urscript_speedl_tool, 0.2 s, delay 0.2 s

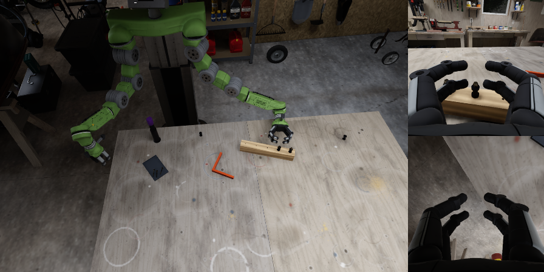R -641 1148 693, -1 100 0, 89 1 -46, 28, tips 18 -22 147, 18 22 147, -18 22 147, -18 -22 147. L 351 1159 777, -13 1 -99, -99 0 13, 26, tips 18 21 131, 18 -21 130, -18 -21 131, -18 21 131. Base. Camera 1286, -5 81 58, 100 7 0

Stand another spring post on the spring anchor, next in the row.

speedl(in_tool([-0.002, 0.001, 0.002, 0.00, 0.00, 0.00]), a=5) # right
rq_move(198) # right
set_thumb([0.000, 0.000, 0.000]) # right
set_index([0.000, 0.000, 0.000]) # right
set_middle([0.000, 0.000, 0.000]) # right
set_ring([0.000, 0.000, 0.000]) # right
speedl(in_tool([-0.042, 0.065, -0.043, -0.56, -1.03, 0.09]), a=5) # left
rq_move(198) # left
set_thumb([0.000, 0.000, 0.000]) # left
set_index([0.000, 0.000, 0.000]) # left
set_middle([0.000, 0.000, 0.000]) # left
set_ring([0.000, 0.000, 0.000]) # left
set_base([0.000, 0.000, 0.00])
